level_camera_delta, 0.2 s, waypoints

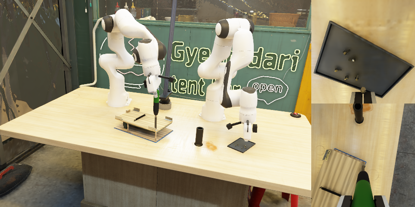R 20 435 1339, 23 97 -4, -17 0 -98, 30. L 524 668 1313, 9 100 -2, 28 0 96, 2. Camera 717, 1 34 94, 100 -3 0

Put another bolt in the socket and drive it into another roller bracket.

R492477500499499495470 L474468489500499502498
